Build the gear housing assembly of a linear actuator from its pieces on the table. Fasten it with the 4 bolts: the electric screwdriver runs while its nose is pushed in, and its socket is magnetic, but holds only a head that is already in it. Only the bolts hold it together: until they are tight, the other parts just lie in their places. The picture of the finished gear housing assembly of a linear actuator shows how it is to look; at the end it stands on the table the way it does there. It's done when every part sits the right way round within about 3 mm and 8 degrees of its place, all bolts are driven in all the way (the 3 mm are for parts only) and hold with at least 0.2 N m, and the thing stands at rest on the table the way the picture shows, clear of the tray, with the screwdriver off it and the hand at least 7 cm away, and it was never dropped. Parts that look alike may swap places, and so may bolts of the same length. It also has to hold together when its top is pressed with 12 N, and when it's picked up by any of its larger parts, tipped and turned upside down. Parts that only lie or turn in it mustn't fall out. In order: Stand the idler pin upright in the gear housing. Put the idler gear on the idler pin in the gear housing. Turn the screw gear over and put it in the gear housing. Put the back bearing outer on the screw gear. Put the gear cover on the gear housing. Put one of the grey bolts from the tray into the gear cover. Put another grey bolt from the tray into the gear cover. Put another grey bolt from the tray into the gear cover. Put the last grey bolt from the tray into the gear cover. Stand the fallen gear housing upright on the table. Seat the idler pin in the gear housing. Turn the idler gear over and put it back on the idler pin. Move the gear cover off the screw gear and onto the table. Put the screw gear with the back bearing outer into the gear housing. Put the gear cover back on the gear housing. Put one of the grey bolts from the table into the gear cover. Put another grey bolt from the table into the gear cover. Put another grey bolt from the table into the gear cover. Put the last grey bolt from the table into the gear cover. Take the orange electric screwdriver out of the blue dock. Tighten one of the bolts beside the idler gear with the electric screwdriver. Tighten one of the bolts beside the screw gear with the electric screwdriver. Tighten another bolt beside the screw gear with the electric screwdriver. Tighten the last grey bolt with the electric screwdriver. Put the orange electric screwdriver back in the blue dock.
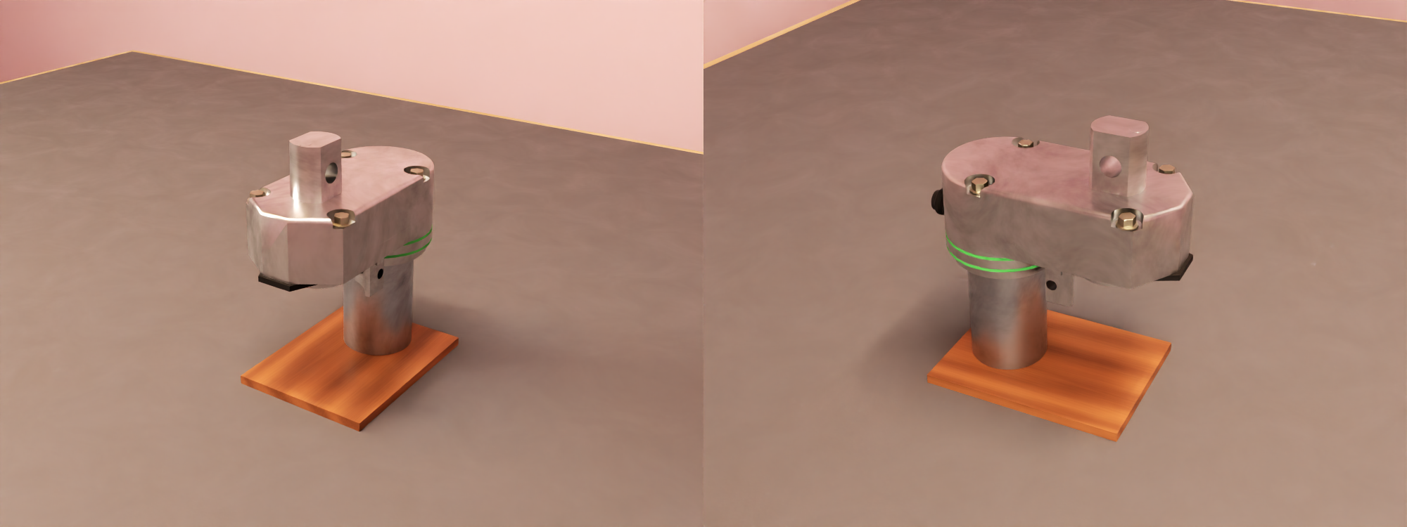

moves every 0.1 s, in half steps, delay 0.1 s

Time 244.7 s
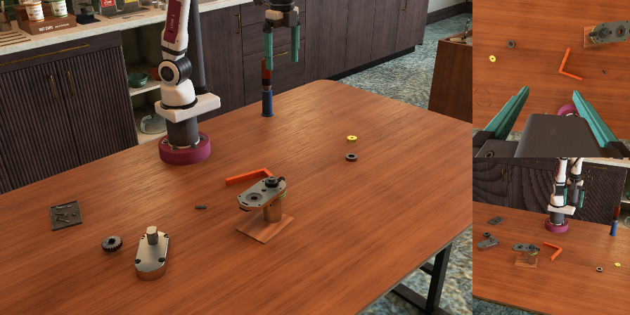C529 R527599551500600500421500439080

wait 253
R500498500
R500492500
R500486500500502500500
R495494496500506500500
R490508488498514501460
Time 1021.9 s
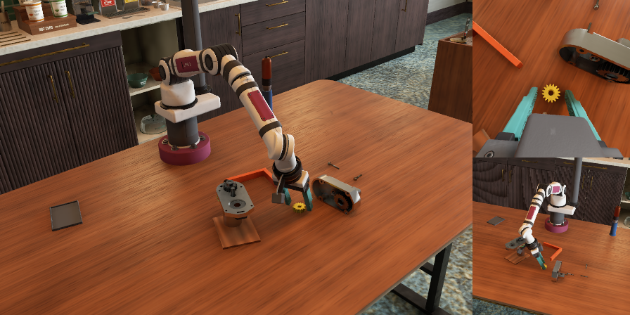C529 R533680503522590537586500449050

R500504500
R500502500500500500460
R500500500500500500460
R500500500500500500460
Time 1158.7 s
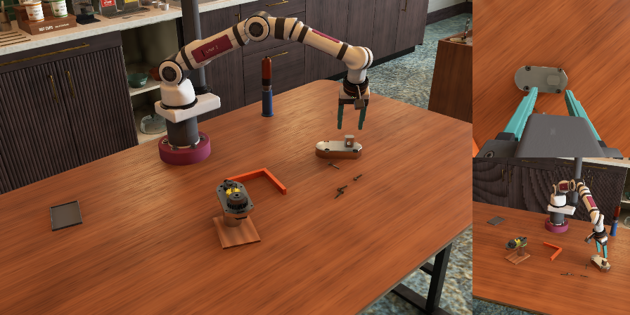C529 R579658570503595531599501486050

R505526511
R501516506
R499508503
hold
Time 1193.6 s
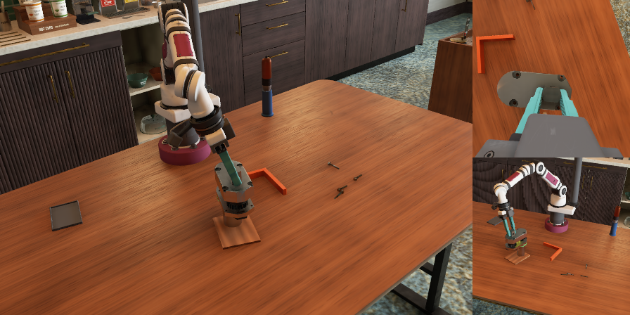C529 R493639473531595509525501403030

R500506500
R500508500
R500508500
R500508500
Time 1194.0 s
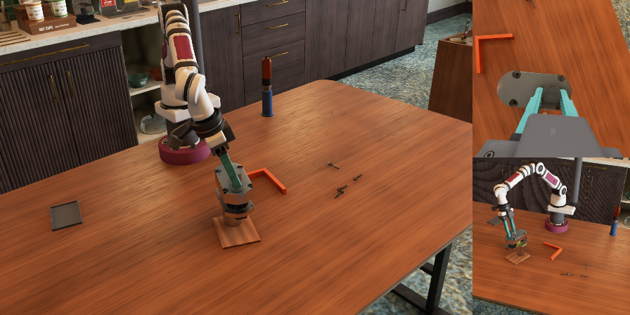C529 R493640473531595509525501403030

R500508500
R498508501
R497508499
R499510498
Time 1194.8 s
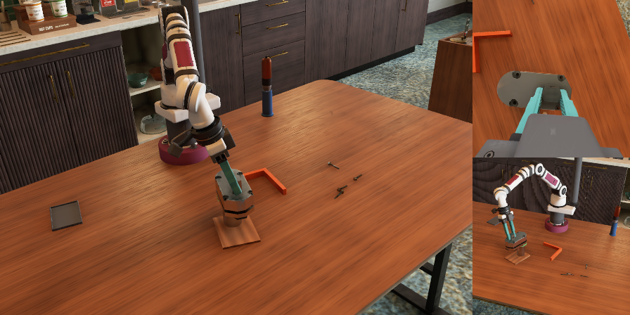C529 R493645473531595509525501403030

R499508498
R500506500
R500504500
R500504500
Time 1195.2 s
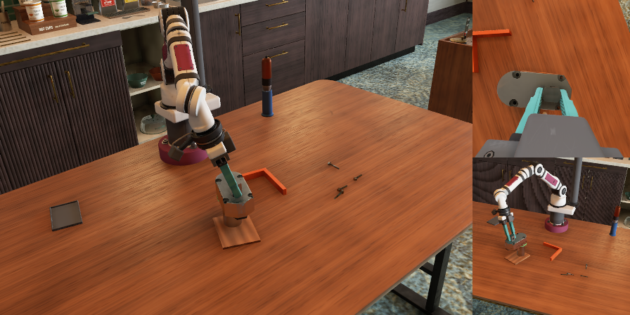C529 R493647473531595509525501403030

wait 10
R500502500
hold
hold
hold
hold
hold
R498504501
hold
hold
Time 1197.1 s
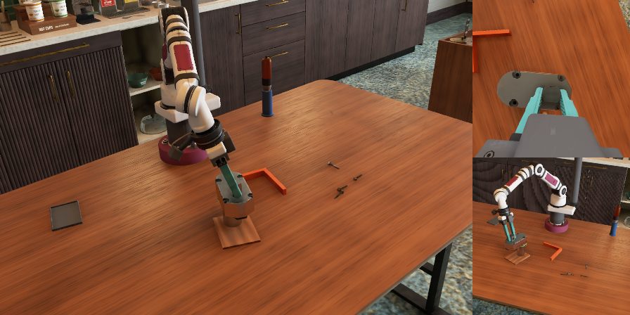C529 R493647473531595509525501403030

hold
hold
hold
hold
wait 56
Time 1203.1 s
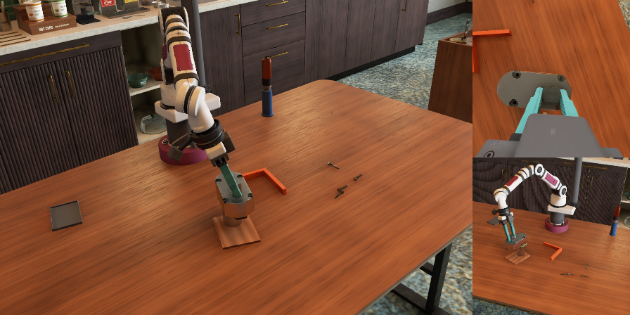C529 R493647473531595509525501403030

hold
R500502500
hold
hold
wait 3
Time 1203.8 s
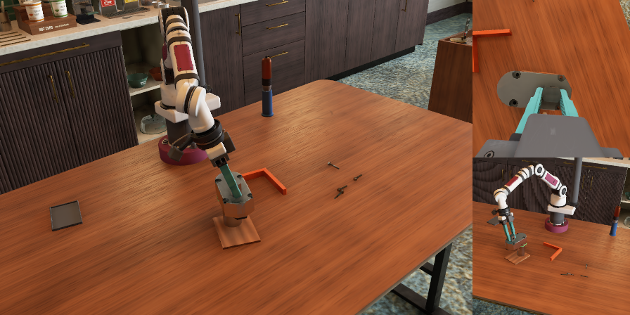C529 R493647474531595509525501403030

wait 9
R500500500
R500498500
R500496500
hold
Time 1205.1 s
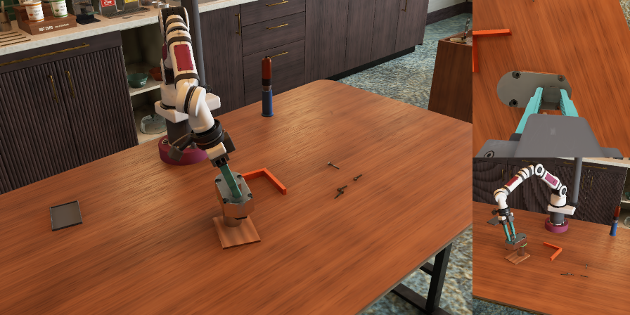C529 R493647474531595509525501403030

hold
R500498500
R500500500
R501502502
hold
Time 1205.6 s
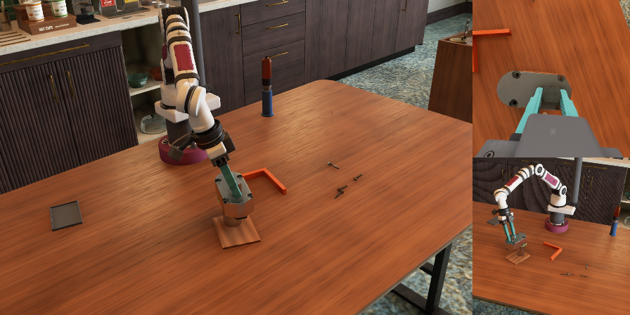C529 R493647474531595509525501403030

hold
R500500500
hold
hold
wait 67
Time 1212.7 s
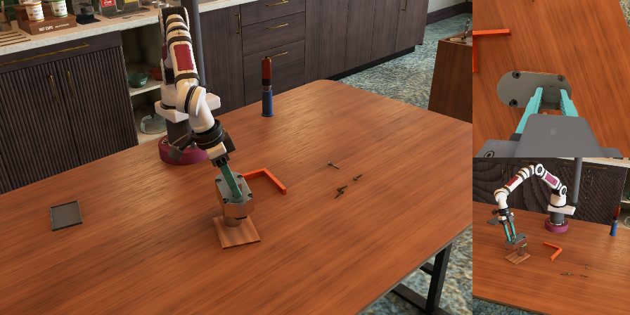C529 R493647474531595508525501403030

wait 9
R500502500500500500515
R500502500500500500511
hold
hold
hold
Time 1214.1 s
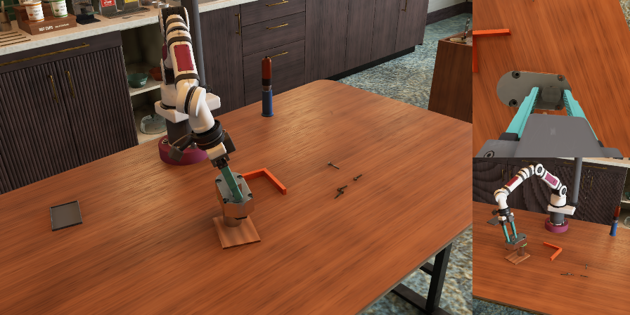C529 R493648474531595508525500403045

hold
hold
R500500500500500500506
R500498500
R497490499
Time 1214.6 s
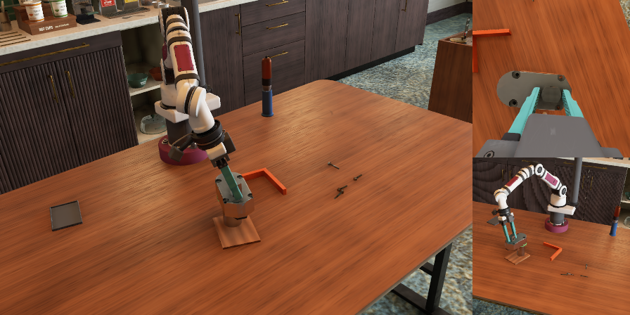C529 R493648474531595508525501403041

R494478499
R489464497
R486456497
R488464496
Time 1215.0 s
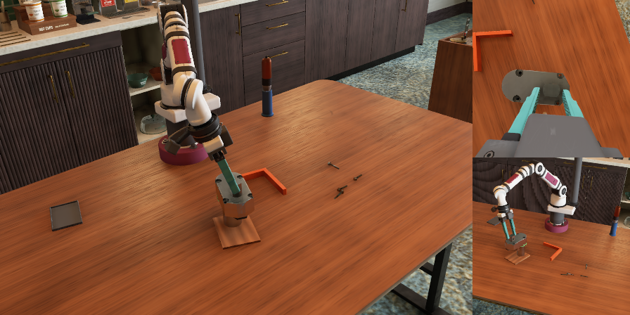C529 R491642473531595508525500403041

R493476497
R497490499
hold
R500500500
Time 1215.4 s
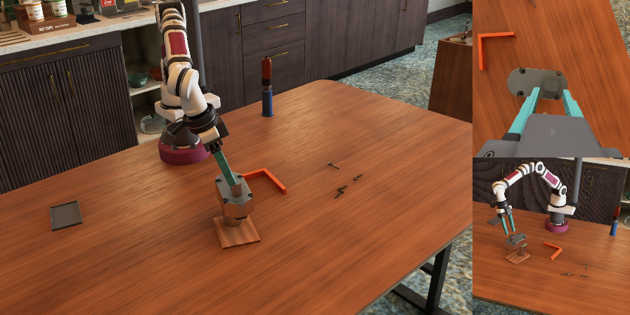C529 R490638473531595508525500403041

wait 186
R500496500
R500490500
R503486501
R508488505
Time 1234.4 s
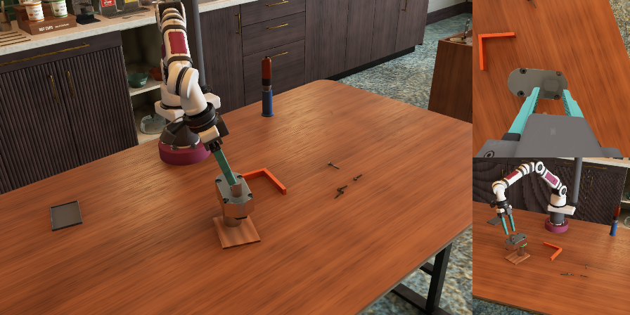C529 R490637473531595508525501403041

R520492516501496502479
R536500527499492503500
R554506537499490503500
R570512548499488503500
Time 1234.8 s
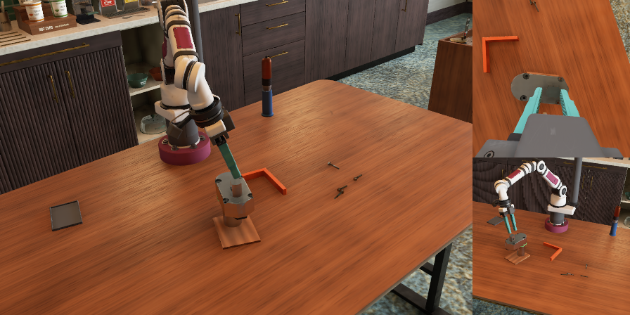C529 R494635476530595509527501404026

R579518554499486503500
R583524557499484503500
R584528556501486502500
R583530557501486502500
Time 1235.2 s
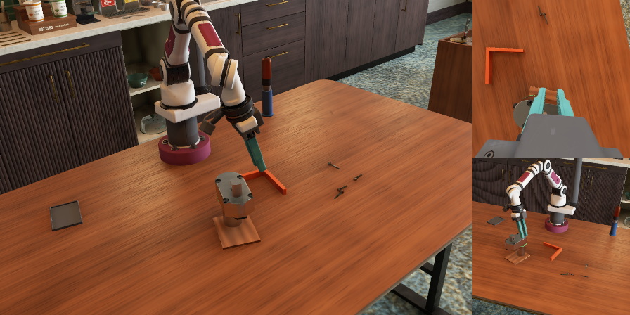C529 R510639486526596511536501407020

R581534558499486503500
R580534561498484501500
R582536559498486501500
R583540557498486501500
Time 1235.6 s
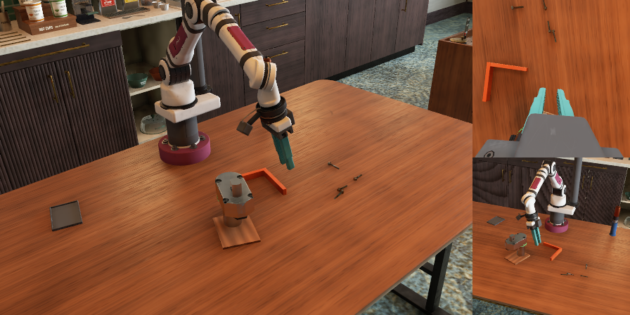C529 R525645497523597513545501411020

R580544556498486501500
R580542556500486500500
R579542554500486500500
R578544553497486499500
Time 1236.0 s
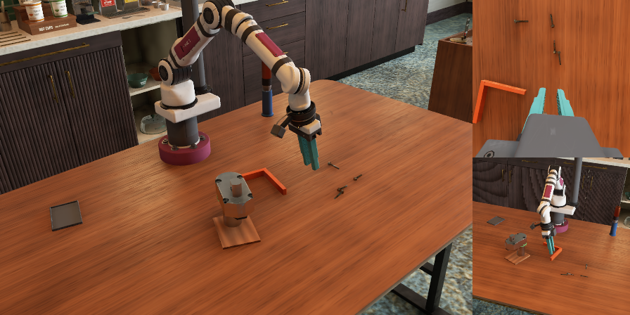C529 R544654510519597514555501416020

R574546546497488499500
R564542538499490498500
R551536529499492498500
R536530520
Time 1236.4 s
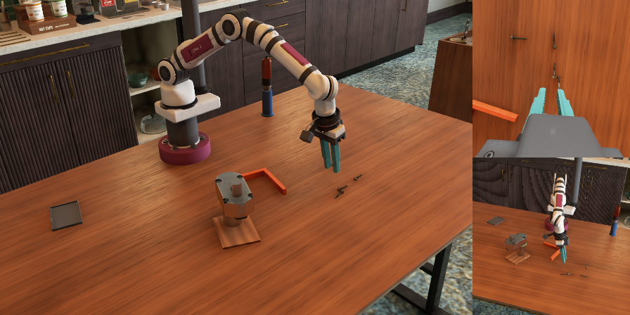C529 R557663519517598514562501421020

R524530511499498498500
R513532506
R506530506
R502522503
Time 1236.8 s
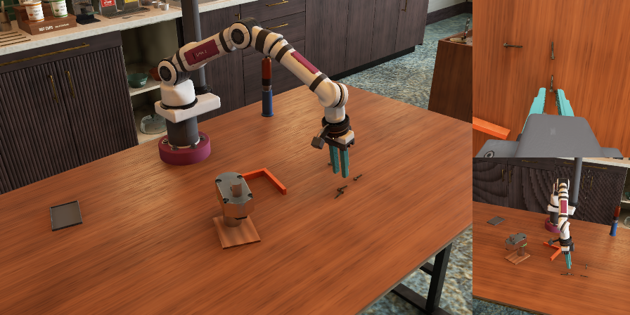C529 R564670524516598514564501423020

R501514502
R500508500
R500502500500498500500
hold
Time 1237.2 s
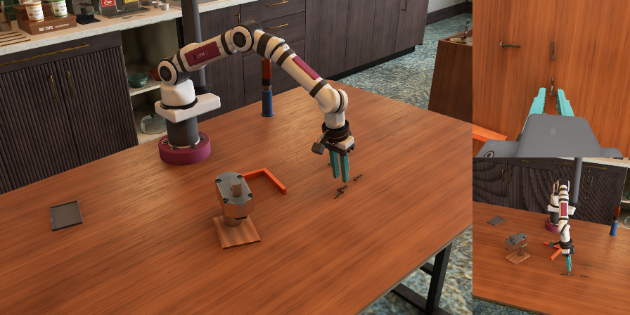C529 R565674524517598514564500423020

R500500500500500500500
hold
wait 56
R500504500500500500493
R503512501
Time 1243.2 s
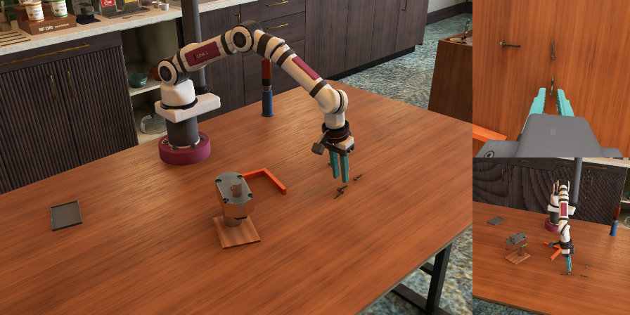C529 R565674524517598514565500424020

R506520501500498500500
R507526503
R507528503
R506522501
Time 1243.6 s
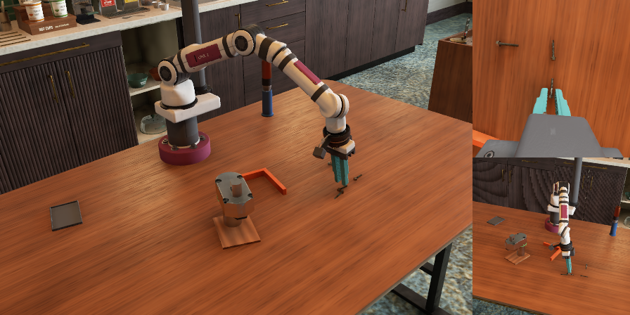C529 R565677524516598515565501424013

R503516501
R500510500
R499508498
R499506498
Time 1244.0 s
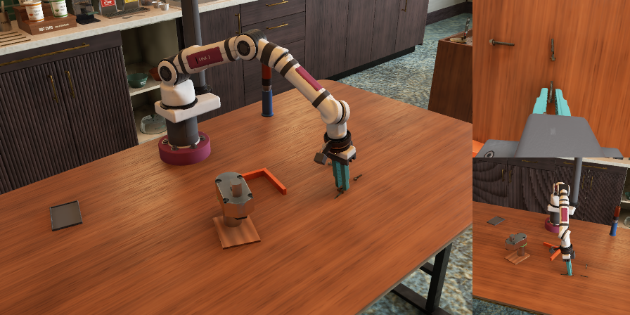C529 R566681525516598515565500424013

R500504500
hold
R500502500500500500487
R500500500
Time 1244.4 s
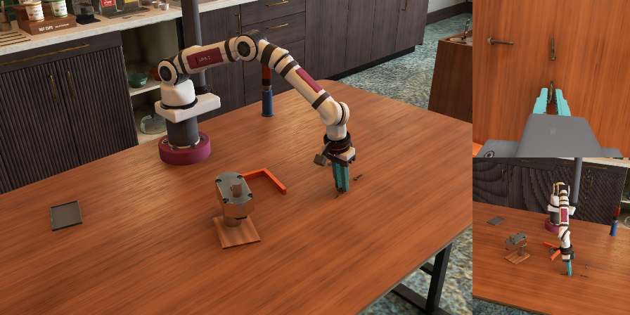C529 R566682525516598515565500424013

hold
hold
hold
hold
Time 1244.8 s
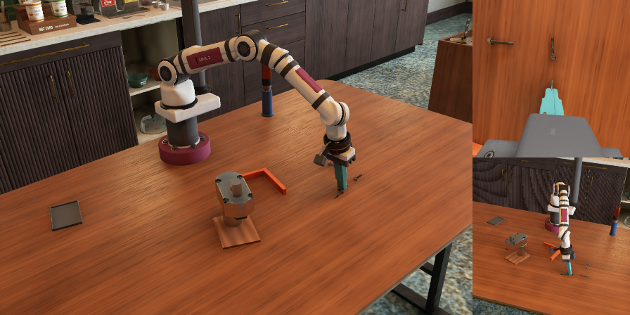C529 R566682525516598515565500424000

hold
hold
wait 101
R500498500
R500488500
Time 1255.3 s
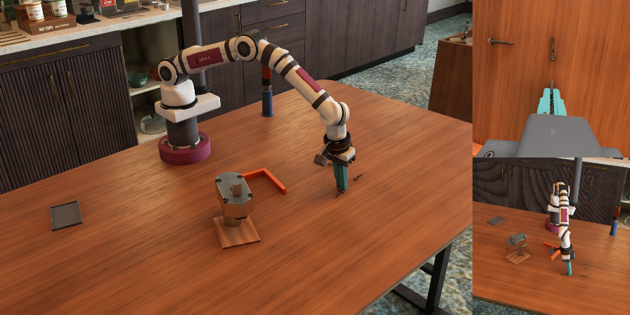C529 R566682525516598515565500424004

R499474498
R492462495497502502500
R485456491494502506500
R475456487489504509500
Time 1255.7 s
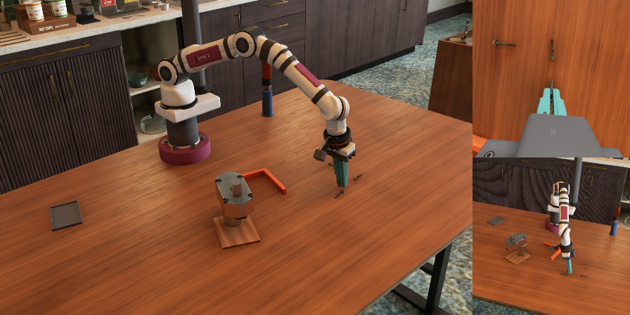C529 R565677524516598513565500424004

R463458483485506514500
R448452474478508518500
R434444466474512523500
R424442462473514529500
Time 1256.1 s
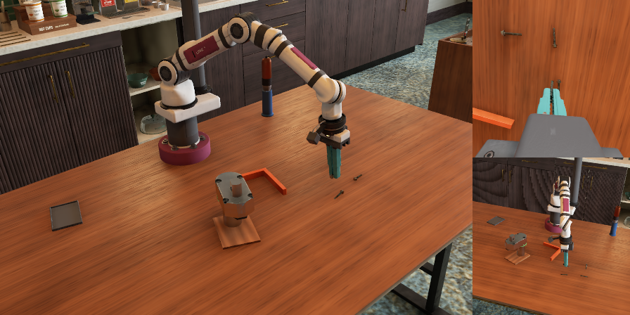C529 R560669521510599505562498422004

R420444463472514531500
R417446462472514534500
R413448463471514537500
R412454461472514539500
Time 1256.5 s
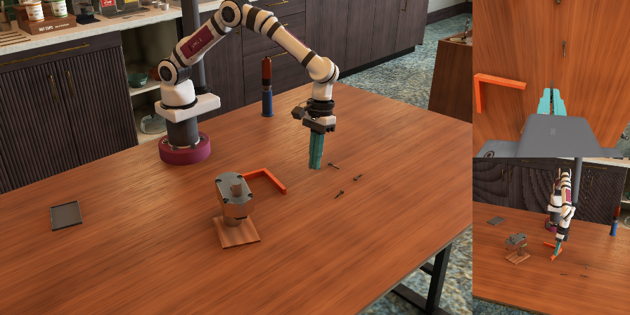C529 R544658514492599486556493417004

R412458461475516539500
R410460462476516541500
R411462464477516543500
R411462464480516543500
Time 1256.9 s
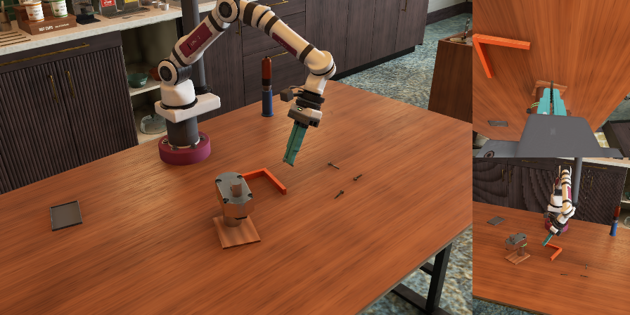C529 R524648505462587470548491413004

R410464462483518544500
R411470464484518546500
R412474465484518546500
R413480467485518545500
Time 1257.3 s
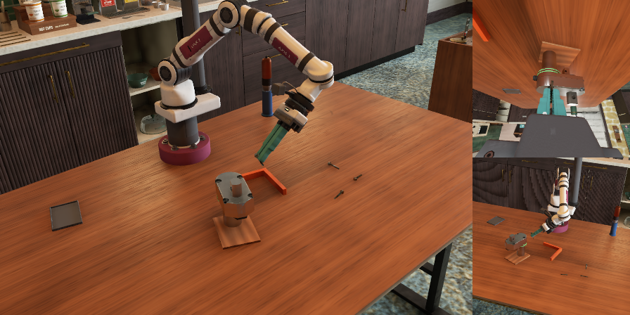C529 R506641498434568467540494408004

R419486468489516542500
R432494474493514538500
R446500482496512531500
R459504488496510524500
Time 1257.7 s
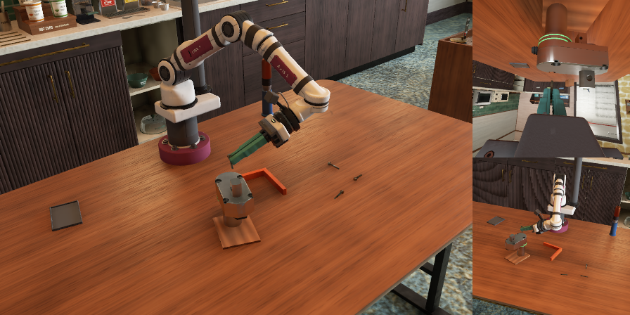C529 R489638491415544471531497405004

R471508492498506515500
R482518495499504510500
R489526497499502506500
R494526499
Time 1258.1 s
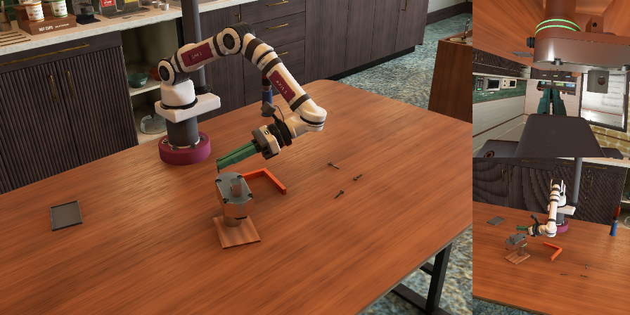C529 R483640489408532476525499403004

R500520500
hold
hold
R500500500
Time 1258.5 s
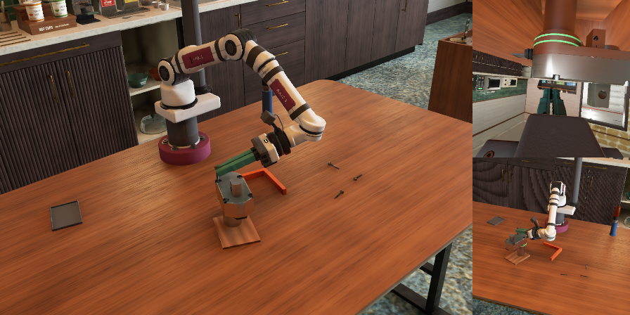C529 R482644489408531476525499403004

hold
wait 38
R502502499
R503504498
R502506499
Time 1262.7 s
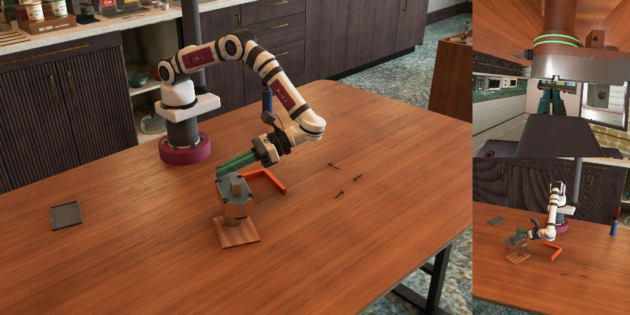C529 R482644489408531476525499403004

R499506498
R500506500
R500506500
R500506500
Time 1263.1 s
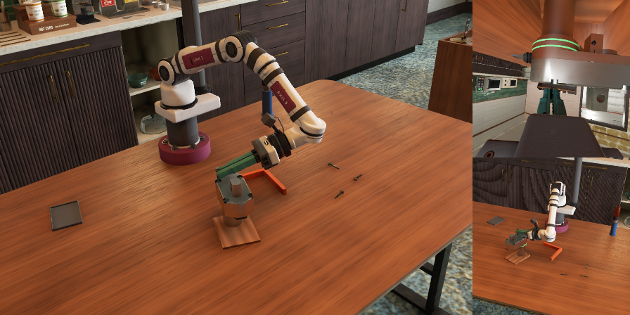C529 R483646489408531476525499403004

R500504500
R500504500
hold
R500502500
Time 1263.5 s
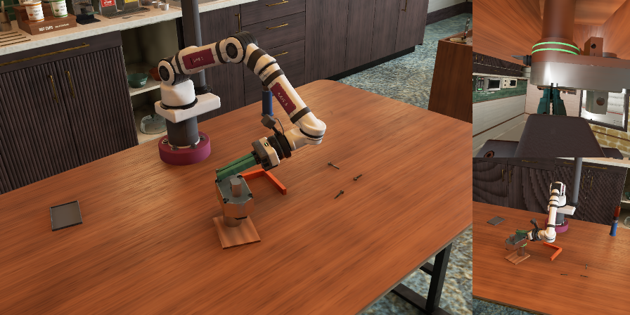C529 R482647489408531476525499403004

R500502500
R500504500
hold
hold
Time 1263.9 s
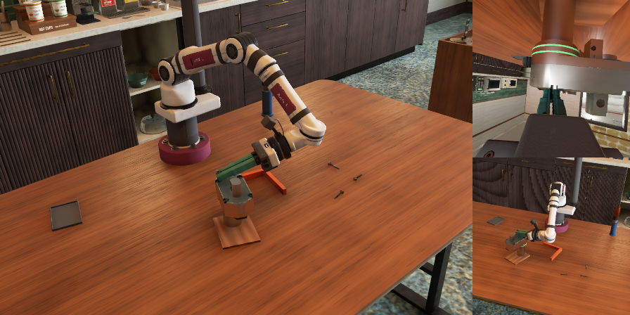C529 R482647489408531476525499403004

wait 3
R500502500
hold
R500500500
hold
hold
R500500500500500500515
R500500500500500500510
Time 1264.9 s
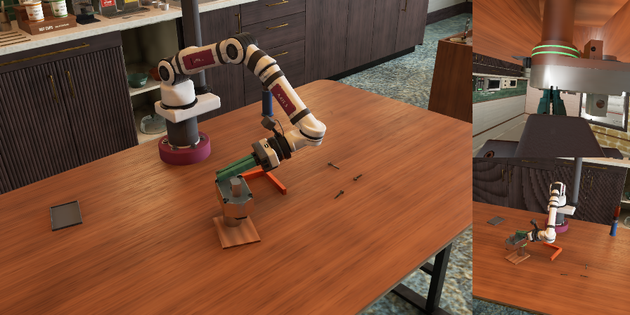C529 R482647489408531476525499403004

hold
hold
hold
R506490501
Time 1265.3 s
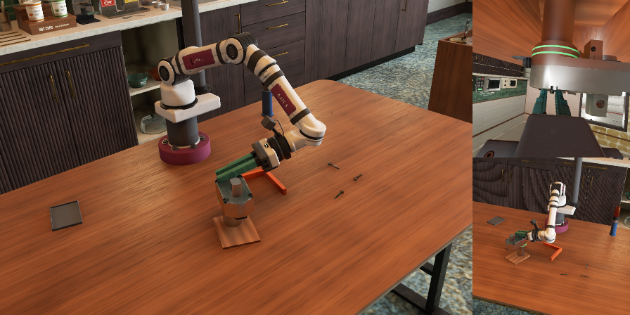C529 R482647489408531476525499403014

R508478502
R511476503
R509480504
R506488501
